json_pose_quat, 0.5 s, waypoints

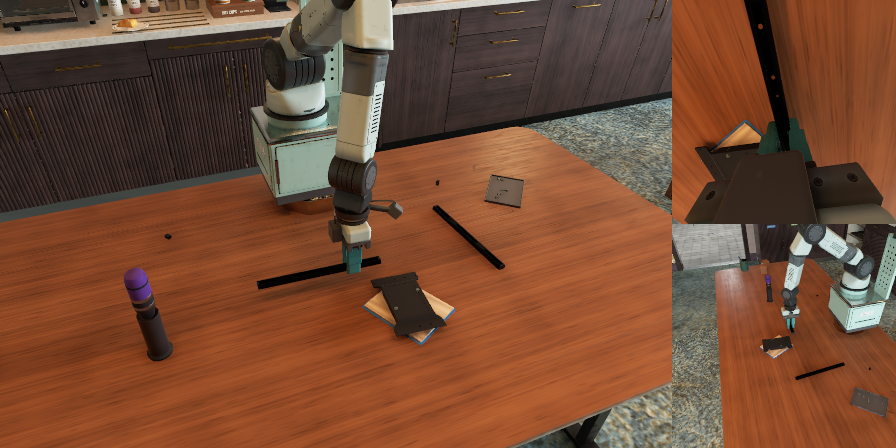R 377 -31 822, 0 0 -100, -100 6 0, 18. Camera 1099 -329 1505, -76 28 -59, 35 94 -1
{"arm": {"position": [0.377, -0.031, 0.822], "rotation": [0.001, -0.686, 0.728, 0.000], "gripper": 0.018}}

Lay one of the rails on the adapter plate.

{"arm": {"position": [0.409, 0.085, 0.832], "rotation": [-0.001, -0.704, 0.710, -0.001], "gripper": 0.000}}
